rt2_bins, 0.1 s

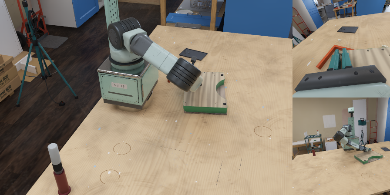R 221 239 829, -30 90 -32, 95 32 0, 11. Camera 557 -1236 1749, -30 76 -58, 94 34 -5

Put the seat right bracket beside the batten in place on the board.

0 134 130 137 110 129 127 211
